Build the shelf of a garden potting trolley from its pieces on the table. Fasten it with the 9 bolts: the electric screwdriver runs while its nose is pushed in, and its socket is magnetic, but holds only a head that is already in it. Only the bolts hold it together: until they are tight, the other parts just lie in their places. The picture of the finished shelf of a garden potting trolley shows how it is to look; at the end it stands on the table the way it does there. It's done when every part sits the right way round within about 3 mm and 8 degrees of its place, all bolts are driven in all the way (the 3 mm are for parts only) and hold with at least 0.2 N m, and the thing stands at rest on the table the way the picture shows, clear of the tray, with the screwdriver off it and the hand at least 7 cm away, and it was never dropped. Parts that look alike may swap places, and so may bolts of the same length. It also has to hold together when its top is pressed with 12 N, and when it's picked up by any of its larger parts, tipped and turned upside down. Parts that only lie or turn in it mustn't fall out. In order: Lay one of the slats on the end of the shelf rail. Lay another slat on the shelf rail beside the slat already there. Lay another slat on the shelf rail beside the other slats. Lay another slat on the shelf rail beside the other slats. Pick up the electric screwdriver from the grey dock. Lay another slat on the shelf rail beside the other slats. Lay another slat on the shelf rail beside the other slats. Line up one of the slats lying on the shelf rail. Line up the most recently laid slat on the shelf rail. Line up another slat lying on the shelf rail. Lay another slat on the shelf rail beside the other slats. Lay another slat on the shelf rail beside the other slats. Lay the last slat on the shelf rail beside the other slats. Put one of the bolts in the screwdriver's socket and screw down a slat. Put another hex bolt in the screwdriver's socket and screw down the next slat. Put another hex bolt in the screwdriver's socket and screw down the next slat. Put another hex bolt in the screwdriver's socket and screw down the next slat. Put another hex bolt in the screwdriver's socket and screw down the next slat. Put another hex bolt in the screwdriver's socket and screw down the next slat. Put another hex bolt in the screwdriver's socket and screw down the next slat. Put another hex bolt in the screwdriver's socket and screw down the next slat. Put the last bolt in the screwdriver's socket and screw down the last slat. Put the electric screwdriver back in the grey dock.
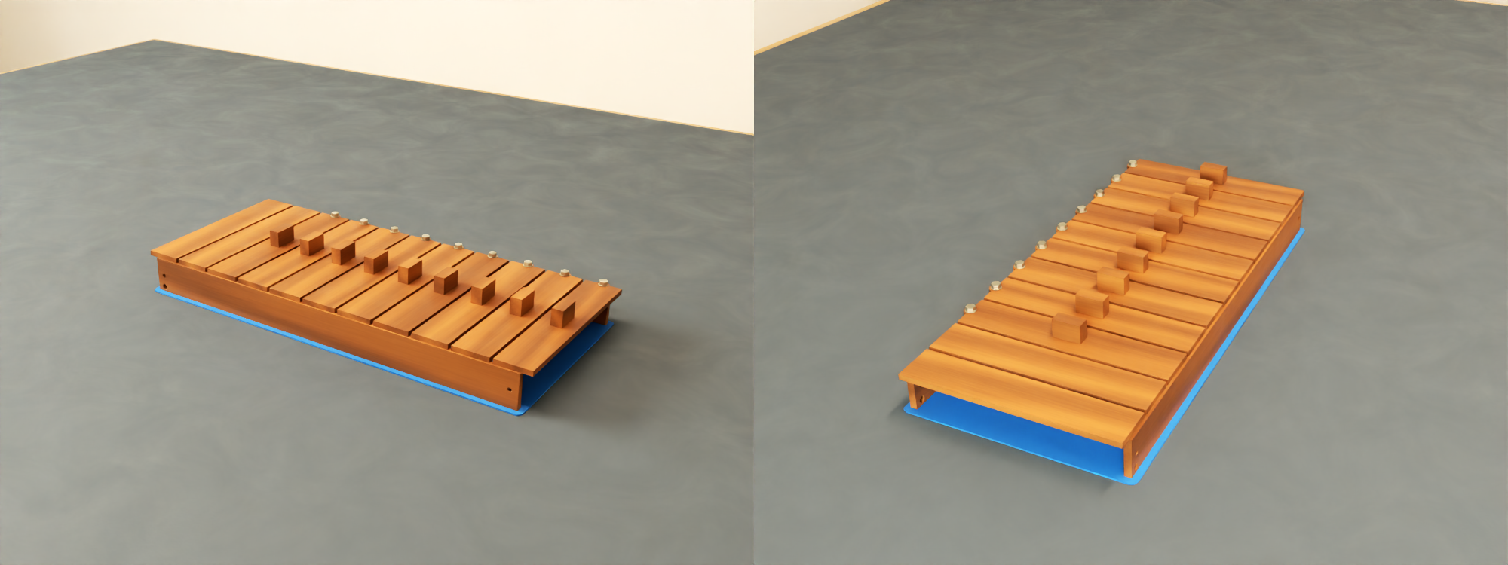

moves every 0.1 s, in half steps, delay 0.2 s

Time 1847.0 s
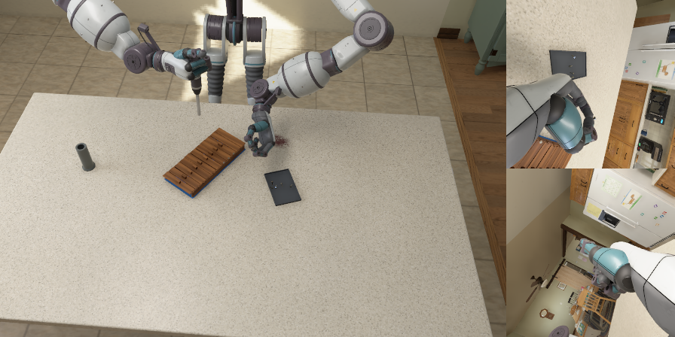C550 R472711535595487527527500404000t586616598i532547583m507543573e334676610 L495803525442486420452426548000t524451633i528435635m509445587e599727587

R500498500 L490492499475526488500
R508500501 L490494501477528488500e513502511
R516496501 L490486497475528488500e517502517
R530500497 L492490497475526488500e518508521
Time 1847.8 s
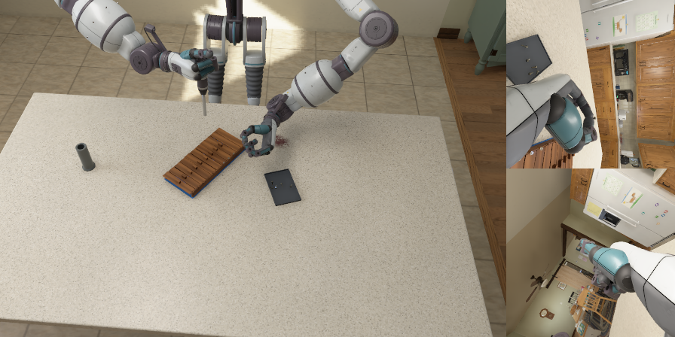C550 R479711535595487527527500404000t586616598i532547583m507543573e337678607 L489799526414475456468459586000t524451633i528435635m509445586e604729593

R572496494 L488488497477526488500
R562498495500502502500e534522469 L490490499477524488500i500502499
R548498496 L490486497479522490500
R528498498 L492490497485518493500
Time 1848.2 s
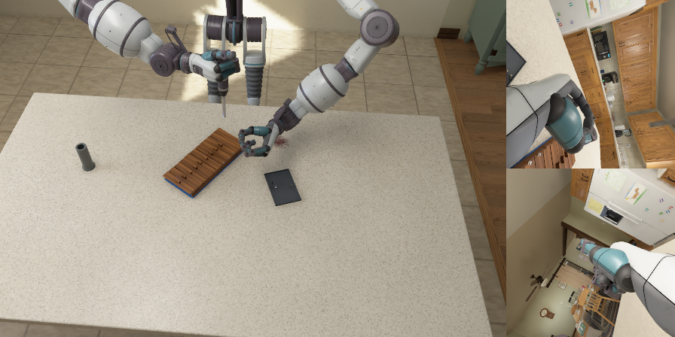C550 R495712533595487528528500404000t586616598i532547583m507543573e345683598 L485796527405477479483478596000t524451633i528435635m509445586e605728592

R516500501 L494498499490512495500
Re504500496 L496498500
hold
hold
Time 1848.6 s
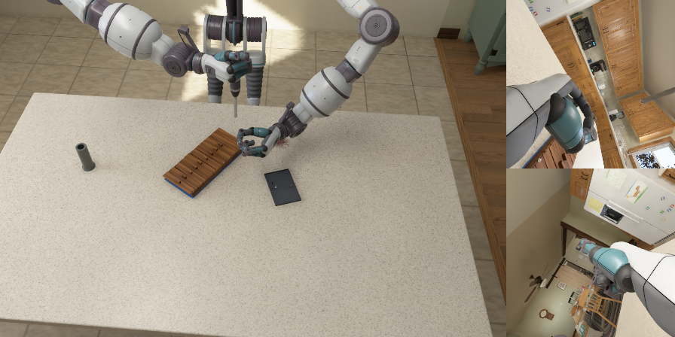C550 R502711532595487527527501404000t586616598i532547583m507543573e350686594 L483795527402481494496491600000t524451633i528436635m509445586e603725590

hold
hold
hold
hold
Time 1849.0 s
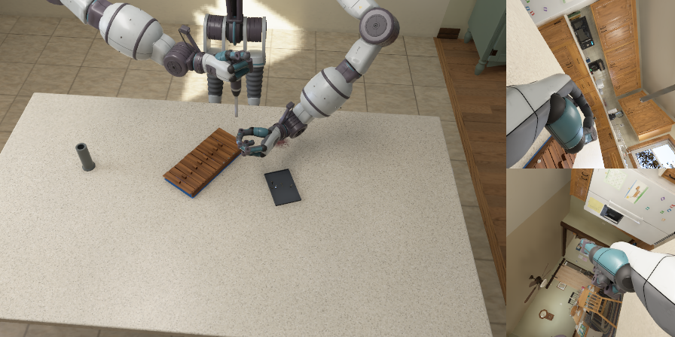C550 R503711533595487527527501404000t586616598i532547583m507543573e350686594 L483794527402481494496492600000t524451633i528436635m509445586e603725590

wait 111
Lt499499499
hold
hold
hold
hold
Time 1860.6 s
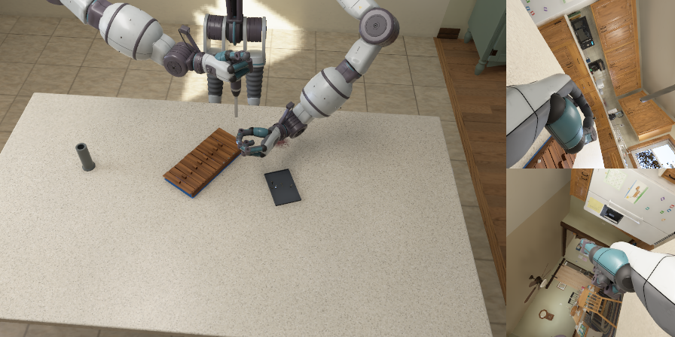C550 R502711533595487527527501404000t586616598i532547583m507543573e350686594 L483794527402481494496492600000t524451633i528436635m509445586e603725590

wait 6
Lt501498499
hold
hold
hold
hold
R500502500498504502500
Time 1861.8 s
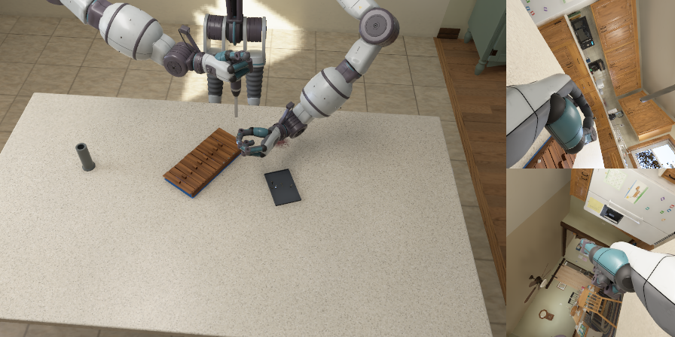C550 R502711533595487527527501404000t586616598i532547583m507543573e350686594 L483794527402481494496492600000t524452633i528436635m509445586e603725590

R500510500498508502500
R500520500496514500500
R500530498494522499500
R500540498494528499500e502546502
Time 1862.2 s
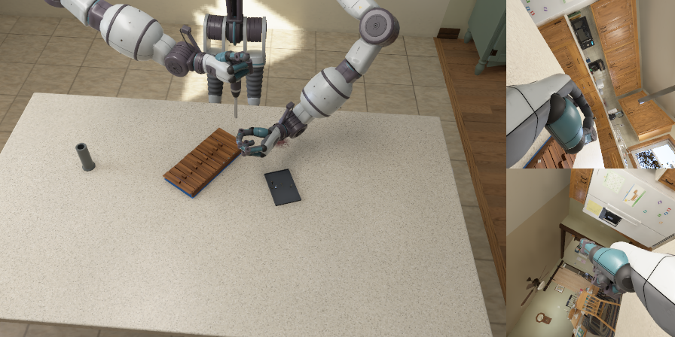C550 R503713532597488523523500403000t586616598i532547583m507543573e349688594 L483795527402481494496492600000t524452633i528436635m509445586e603725590

R500546498494532499500
R502548498494534501500
R504550498494532501500
R504544500496526500500 L500500500
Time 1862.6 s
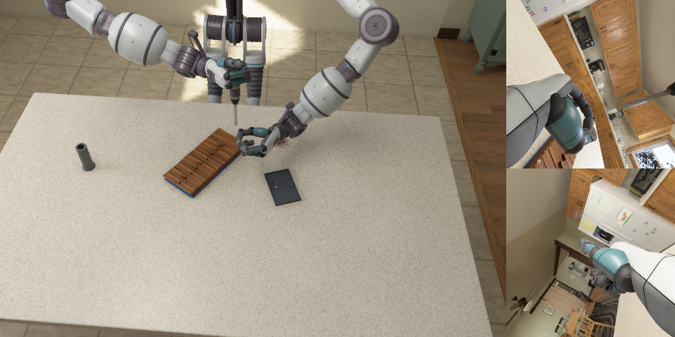C550 R502722531599487502502495400000t586616598i532546583m507543573e349698595 L483794527402481494496492600000t524452633i528436635m509445586e603725590

R504536500498518500500
R502526500498510500500e515514493
R502518500
R500510500 Lt501498500
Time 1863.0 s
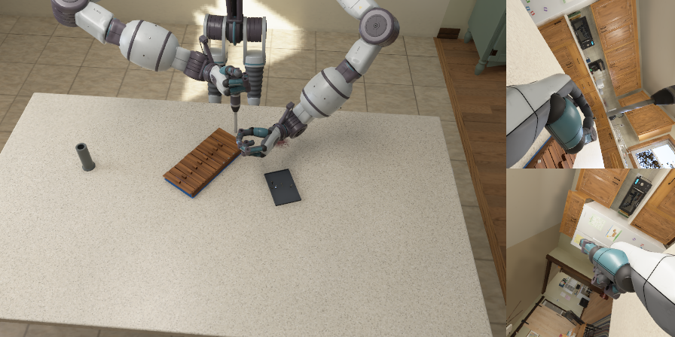C550 R503731529598486486485493401000t586616598i532546583m507543573e353705593 L483794527402481494496492600000t524452633i528436635m509445586e603725590

hold
hold
hold
hold
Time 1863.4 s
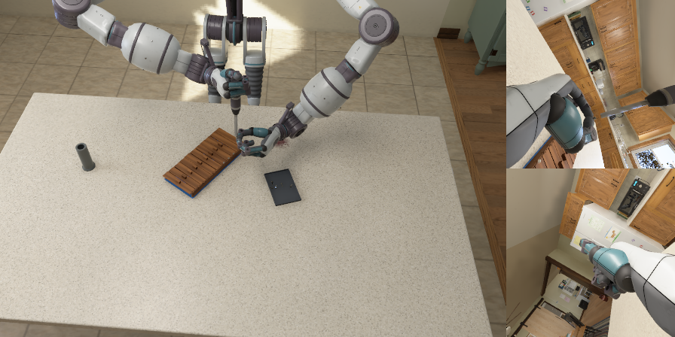C550 R503733529598486485484492402000t586616598i532546583m507543573e355706592 L483795527402481494496492600000t524451633i528436635m509445586e603725590

hold
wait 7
Li500501500
Lt500498499
hold
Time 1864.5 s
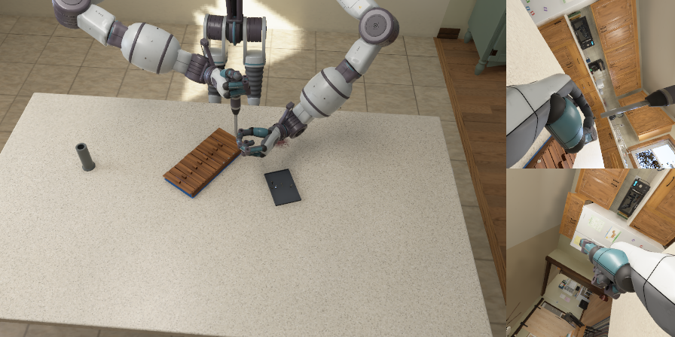C550 R503733529598486485484492402000t586616598i532546583m507543573e355706592 L483794527402481494496492600000t524451633i528436635m509445586e603725590

hold
hold
hold
hold
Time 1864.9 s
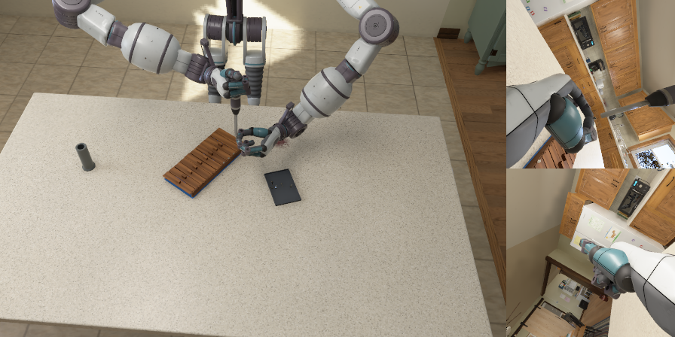C550 R503733529598486485484492402000t586616598i532546583m507543573e355706592 L483794527402481494496492600000t524451633i528436636m509445586e603725590

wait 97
R502502502
R502508502
R500510500
R500510500500500502500 L500498500
R500506500
R500504500
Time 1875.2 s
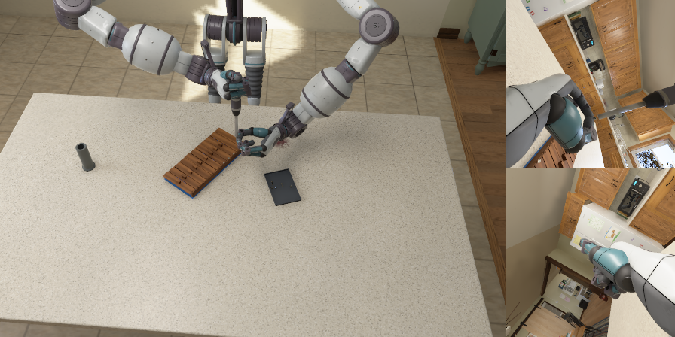C550 R503735530598486485484492402000t586616598i532546583m507543573e355707592 L483795527402481494496492600000t524451633i528436636m509445586e603725590

R500502500
hold
R500500500
R500500500
